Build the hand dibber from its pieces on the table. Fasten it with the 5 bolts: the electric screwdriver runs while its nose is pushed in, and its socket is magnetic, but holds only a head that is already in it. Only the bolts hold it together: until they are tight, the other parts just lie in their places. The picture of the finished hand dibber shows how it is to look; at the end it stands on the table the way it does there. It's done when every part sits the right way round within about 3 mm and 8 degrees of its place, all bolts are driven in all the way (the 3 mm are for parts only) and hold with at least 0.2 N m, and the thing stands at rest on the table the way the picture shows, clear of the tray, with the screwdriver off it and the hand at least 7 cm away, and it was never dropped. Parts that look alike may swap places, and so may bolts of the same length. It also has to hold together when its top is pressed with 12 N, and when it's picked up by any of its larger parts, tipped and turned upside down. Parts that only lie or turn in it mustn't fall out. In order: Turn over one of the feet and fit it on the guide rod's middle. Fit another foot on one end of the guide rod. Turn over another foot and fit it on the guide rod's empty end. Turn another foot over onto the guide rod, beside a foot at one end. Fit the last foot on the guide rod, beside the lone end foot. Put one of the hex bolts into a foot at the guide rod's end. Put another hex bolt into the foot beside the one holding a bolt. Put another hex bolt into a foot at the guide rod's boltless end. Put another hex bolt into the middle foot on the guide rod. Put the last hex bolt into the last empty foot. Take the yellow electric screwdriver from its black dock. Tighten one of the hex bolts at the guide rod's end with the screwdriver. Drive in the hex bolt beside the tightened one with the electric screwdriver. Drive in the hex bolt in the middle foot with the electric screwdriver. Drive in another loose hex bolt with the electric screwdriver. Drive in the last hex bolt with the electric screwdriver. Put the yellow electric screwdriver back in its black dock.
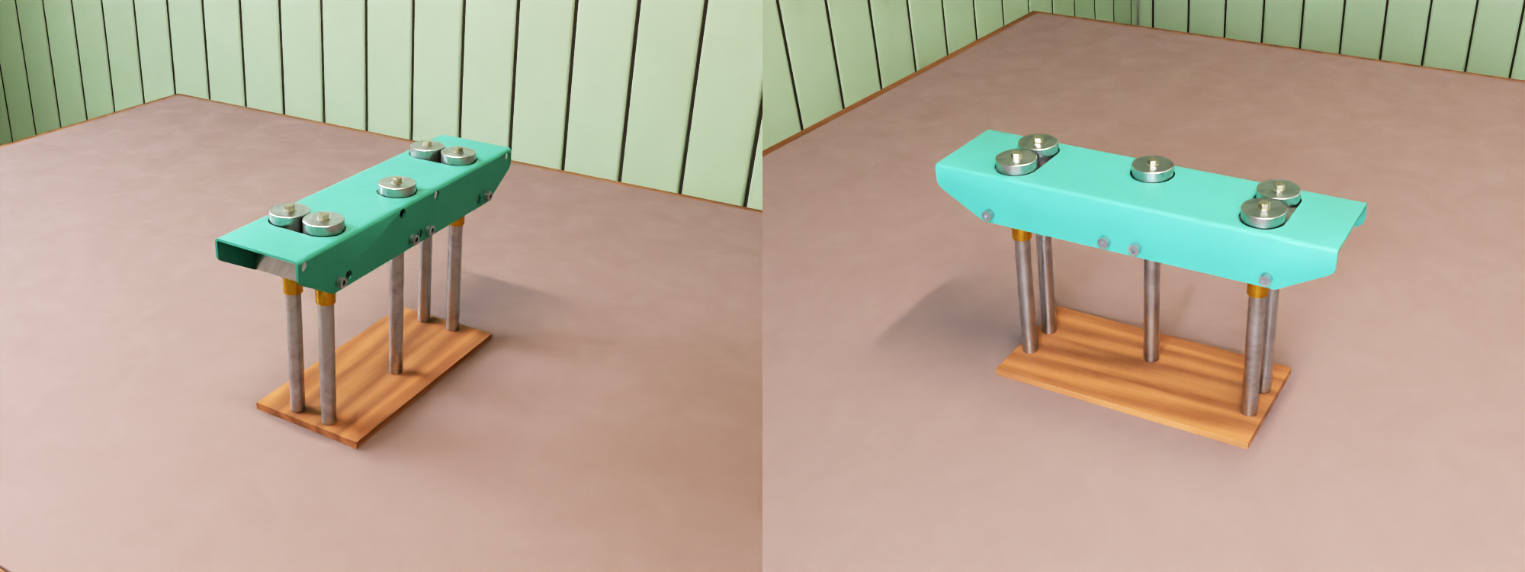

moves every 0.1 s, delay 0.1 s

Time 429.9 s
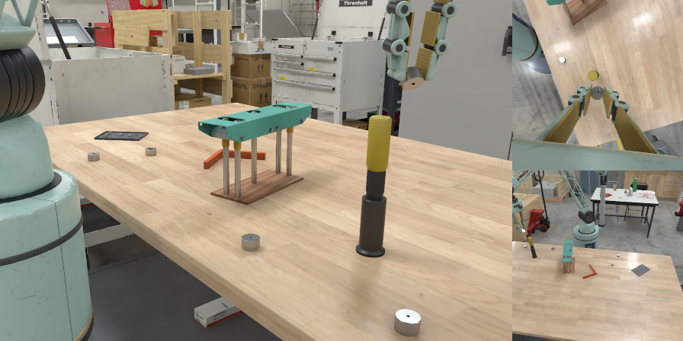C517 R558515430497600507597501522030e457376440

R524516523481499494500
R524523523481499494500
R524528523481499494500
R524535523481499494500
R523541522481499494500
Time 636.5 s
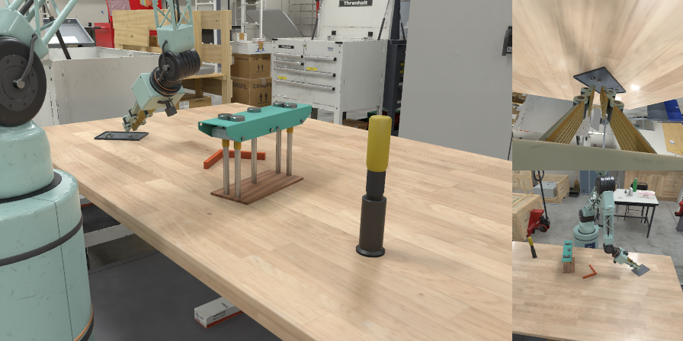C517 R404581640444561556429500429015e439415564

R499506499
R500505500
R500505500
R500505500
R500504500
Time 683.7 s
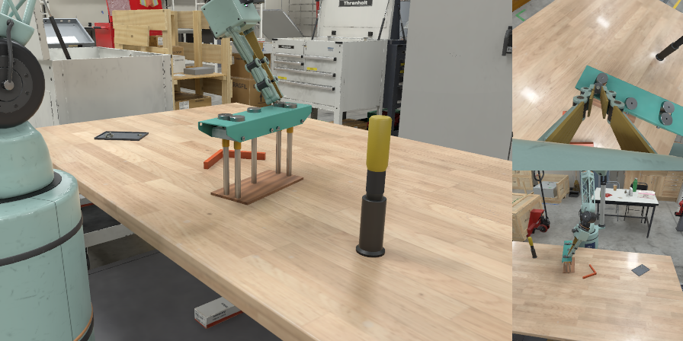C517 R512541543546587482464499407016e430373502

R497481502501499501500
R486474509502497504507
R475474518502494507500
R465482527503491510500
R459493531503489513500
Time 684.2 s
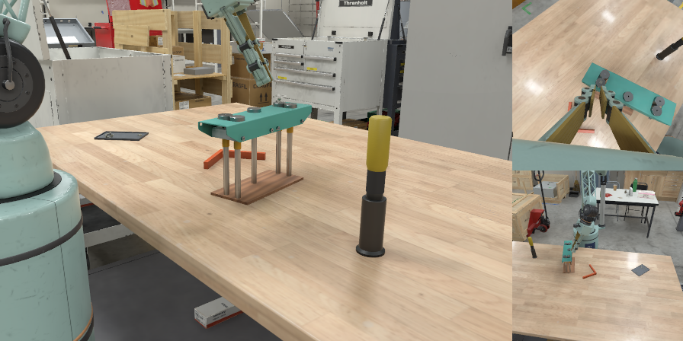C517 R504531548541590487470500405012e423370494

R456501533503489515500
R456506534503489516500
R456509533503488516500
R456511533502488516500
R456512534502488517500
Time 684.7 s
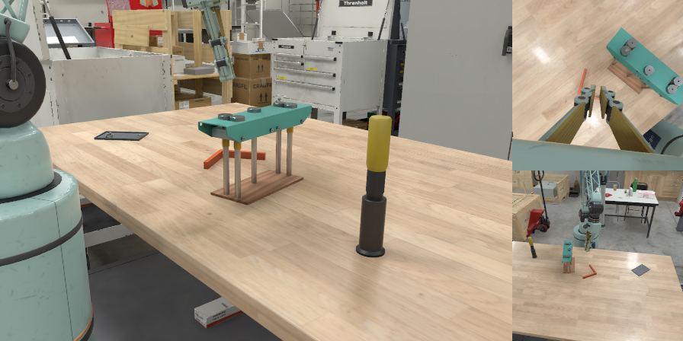C517 R482532565521598497490499401012e418369494

R457514535502489517500
R458514534501489517500
R458516535500488517500
R459517535500489516500
R459517534500489516500
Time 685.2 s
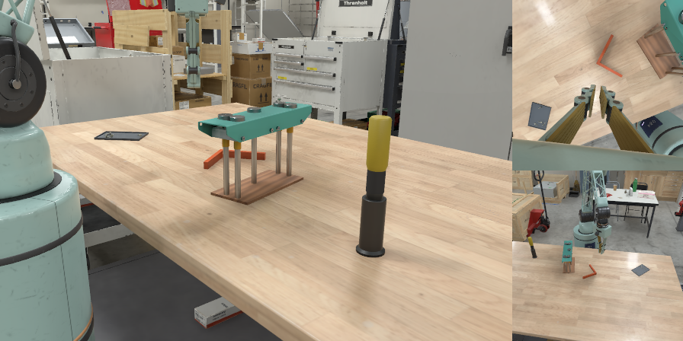C517 R460539584496600497511498401012e422374507

R459517533499489516500
R459518534498489516500
R459519535498490516500
R460521535498490515500
R460521534497490515500
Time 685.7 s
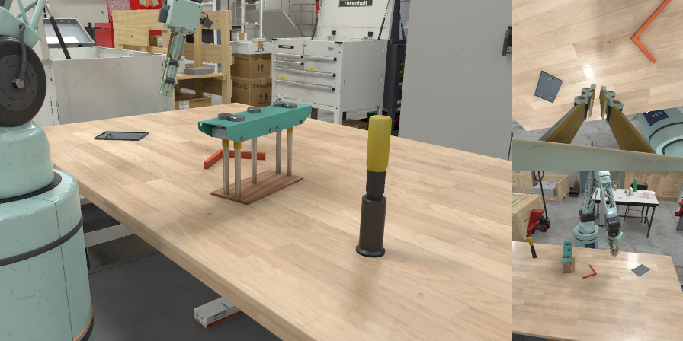C517 R438548602474596489531498405012e426384529

R460522534496490514500
R461522535496490514500
R460522535496490514500
R461522533495491513500
R461523532495491513500
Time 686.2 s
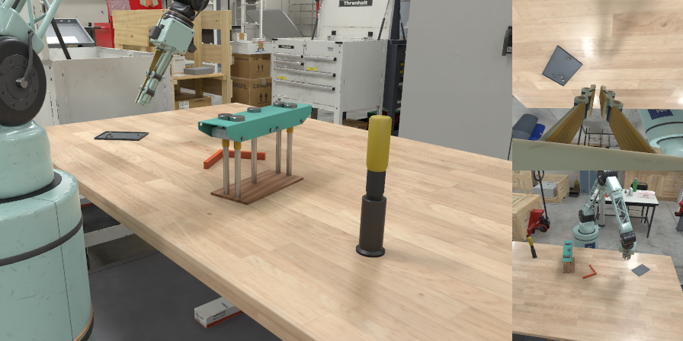C517 R418558620457586474549498413012e427403556

R461523532494491512500
R462525534494491512500
R463525533494491511500
R465525532493492511500
R465524530493493510500
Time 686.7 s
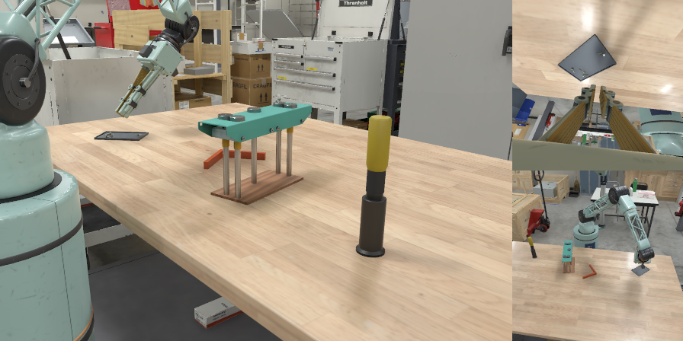C517 R399569638449574455565498424012e422431583

R468525527494493509500
R474521520495495508500
R482517514496497506500
R490511508498499504500
R494508505
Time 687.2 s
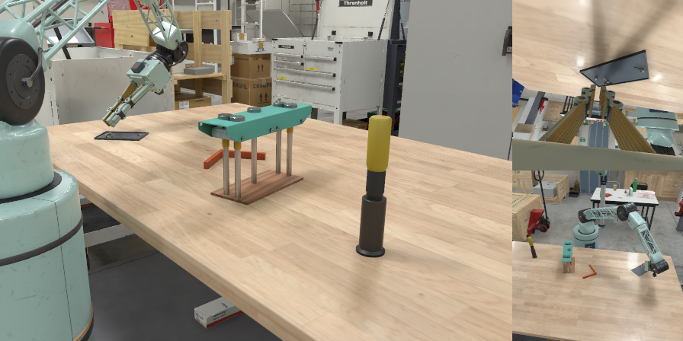C517 R386579650447562442573499432012e415460600

R497504502500501502500
R499503500
hold
hold
hold
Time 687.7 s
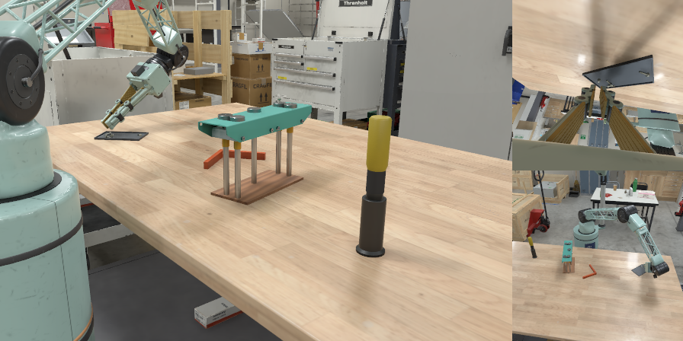C517 R385580650446561442573500432012e415463602

hold
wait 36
R500502500500498500500
R500504501500495500500
R500506501
R500506501
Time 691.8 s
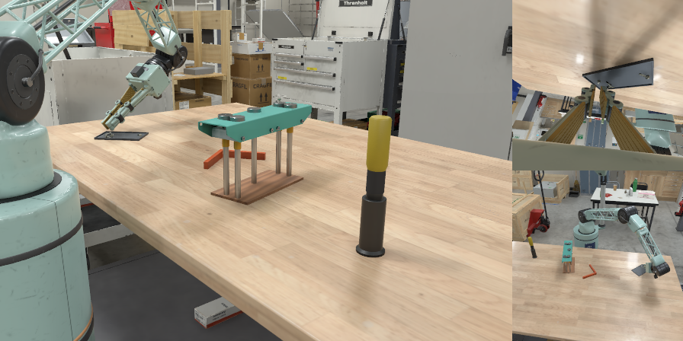C517 R385582651448561440576500435012e414465603

R500505500500499500500
R500506500
R500505500
R500504500
hold
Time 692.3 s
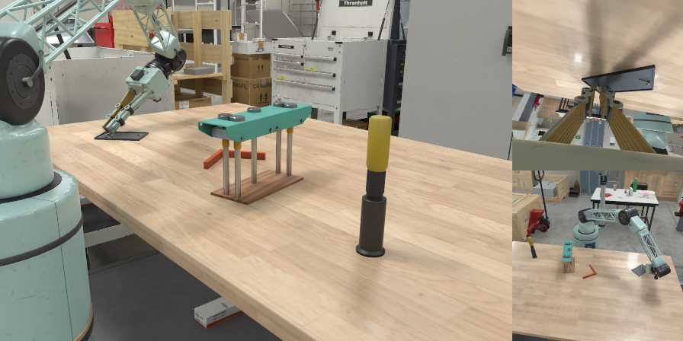C517 R385584651449561440577500436012e414468604

R500502500
R500502500
R500502500
R500501500
R500502500
R500503500
R500500500
hold
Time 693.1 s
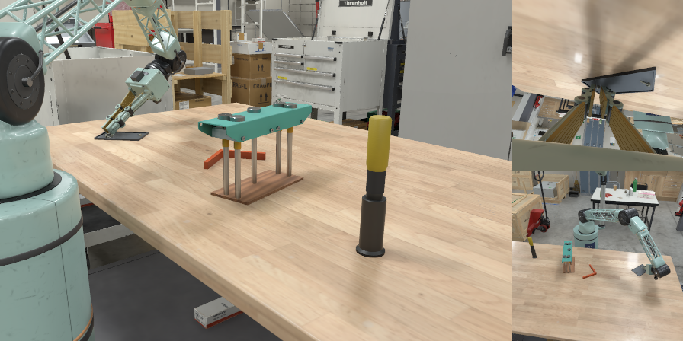C517 R385585651449561439576500436012e414469604

hold
hold
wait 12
R500500500500500500494
R500500500500500500494
R500500500500500500488
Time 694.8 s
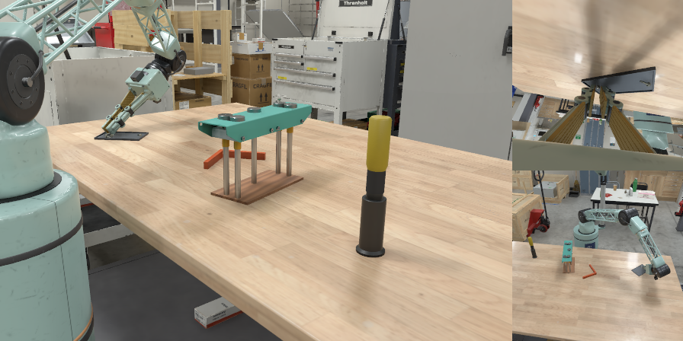C517 R385585651449561440576500436010e414468604

hold
hold
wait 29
R501499500
R503493498501500499500
R507485494502500498500
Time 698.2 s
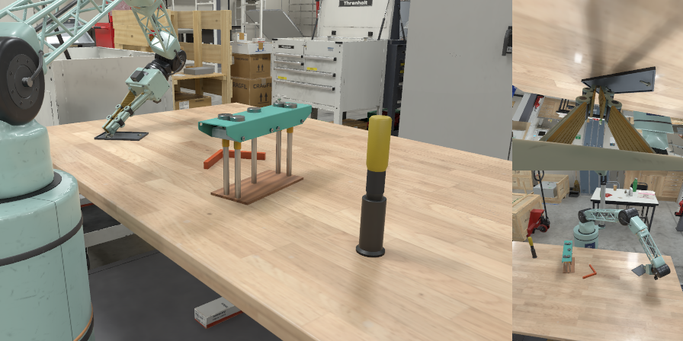C517 R385585651449561440576500436008e414468604

R518480485505498496500
R530478476507497494500
R538476469509496493500
R541475467510495491500
R541476467510495491500
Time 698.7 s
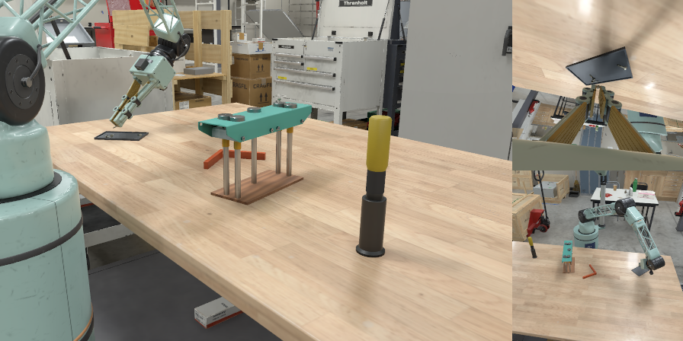C517 R396576641454569445578502437008e418447594

R541476467509495490500
R541477466509494491500
R540477465509494491500
R540477466509495491500
R540478467509495491500
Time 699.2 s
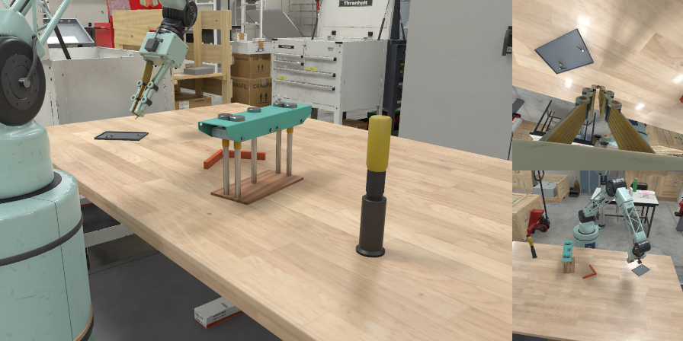C517 R417564623467584457582502443008e422417572

R541478466509495492500
R541479466509495492500
R541479466509495492500
R541479466509495492500
R542479465509496492500
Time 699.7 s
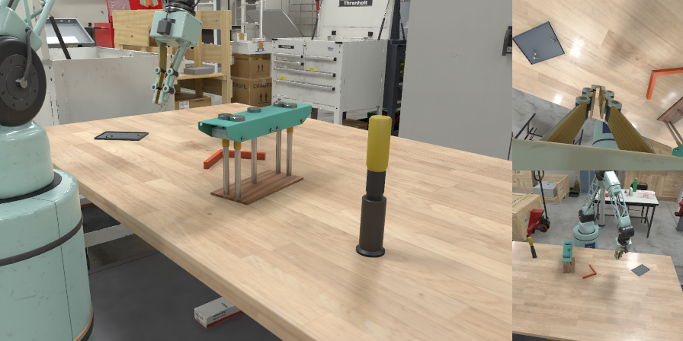C517 R437553604481594471586502449008e425395546

R542480465510496492500
R541482465510496493500
R542482465510496493500
R543482465509496493500
R542482465509496493500
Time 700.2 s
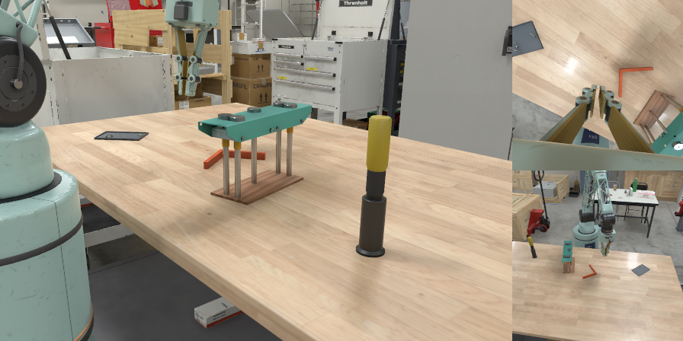C517 R459544586492599490589502455008e426379518

R542484465510496493500
R542485464510496493500
R543485464510497493500
R542486464510497493500
R541488465509497494500
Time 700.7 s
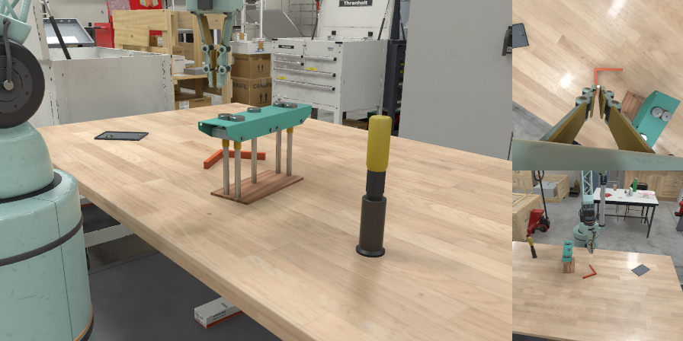C517 R480535567502599510592502462008e425370493

R539489467509497494500
R538492469508497494500
R536494470508497495500
R536496471508498495500
R535498471508498496500
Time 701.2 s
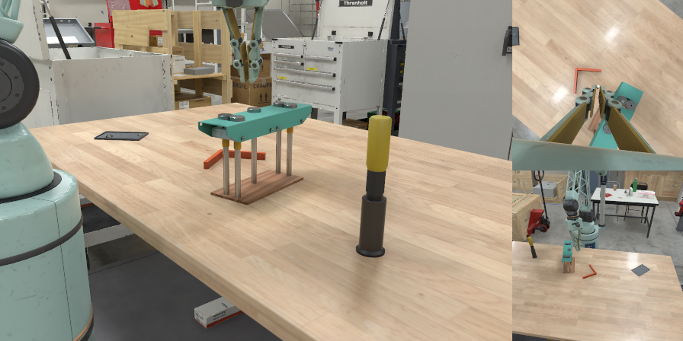C517 R500530550508595529595501468008e425366477

R534500471508498496500
R533504473507498496500
R529507476507498496500
R522511483505499497500
R514512489503500498500
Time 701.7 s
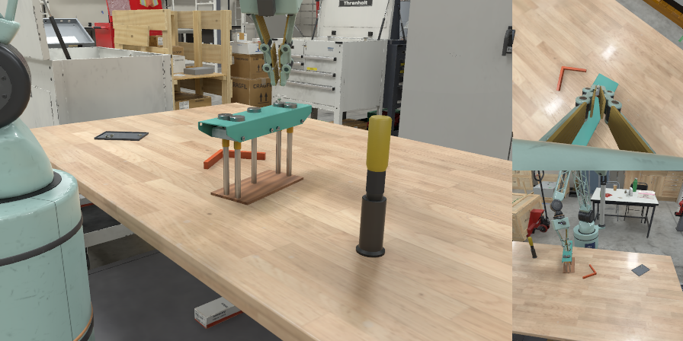C517 R517531535511589544596501473008e434368469

R507511494
R504510496500500499500
R502507499
R501504500
R500502500
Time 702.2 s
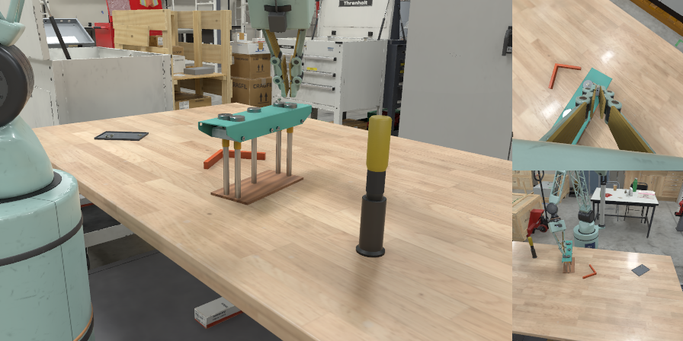C517 R521536532513587547596500474008e441370469

R500502500
hold
hold
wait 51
R500502499
R500505498
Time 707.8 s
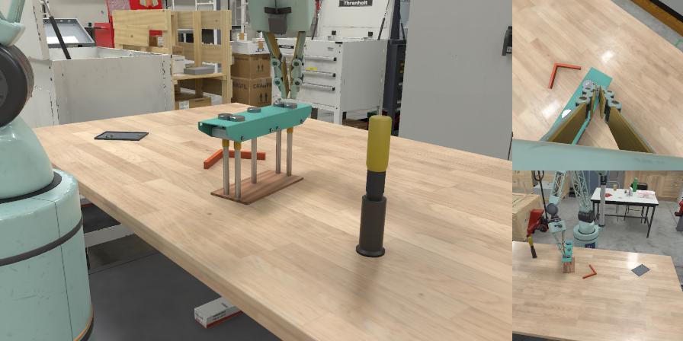C517 R521537532513587547596500474008e442370469

R500506499
R500506499
R500505499
R500503500
R500502501
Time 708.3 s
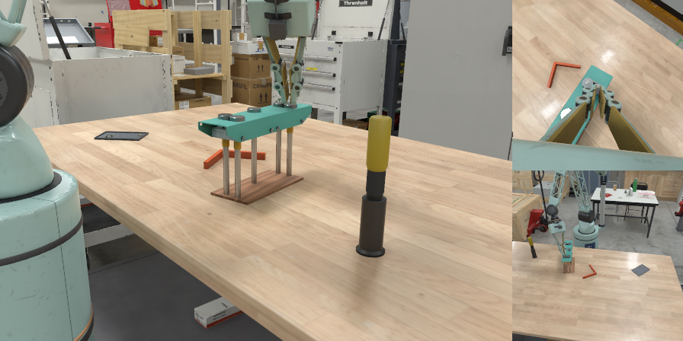C517 R522540531513587547596500474008e444371470

hold
hold
R500501500
R499501500
hold
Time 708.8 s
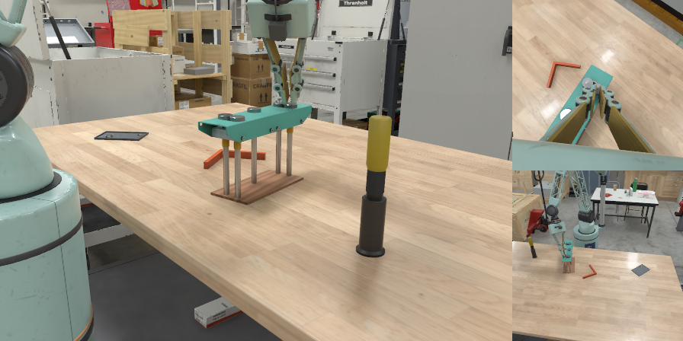C517 R521540531513587547596500474008e445371470

R499500500
R500501499
hold
hold
R501500500
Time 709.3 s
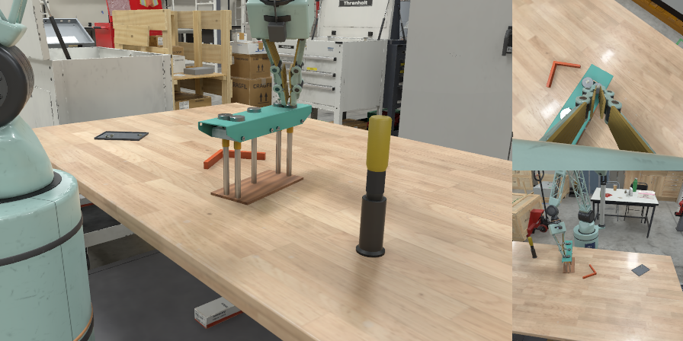C517 R521541531513587547596500474008e445371470

hold
hold
R500500501
hold
R499501500
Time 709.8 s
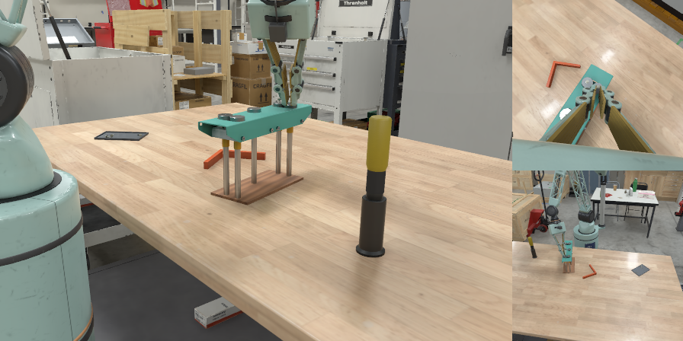C517 R522541531513587547596500474008e445371470

R499502500
R500502500
R500502500
R500502500
hold
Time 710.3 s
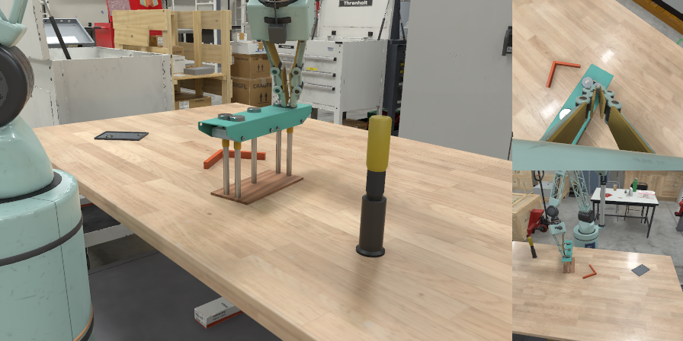C517 R521541531513587547596500474008e446371470

hold
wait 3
R500500500500500500514
R500500500500500500508
hold
hold
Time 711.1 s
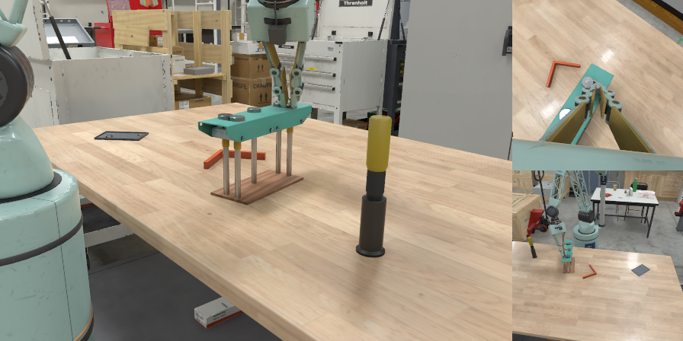C517 R521542531513587547596500474017e446371470

hold
hold
hold
hold
hold
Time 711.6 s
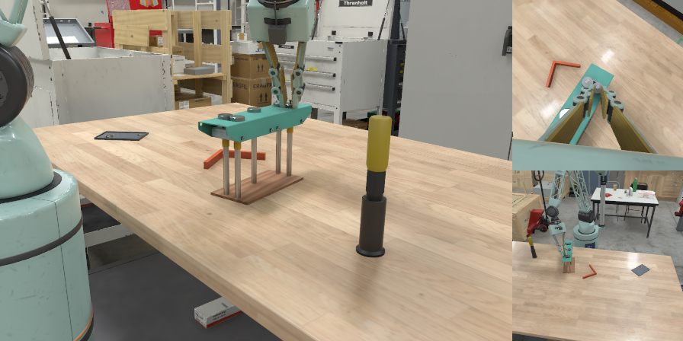C517 R521542531513587547596500474016e446371470

hold
hold
hold
hold
hold
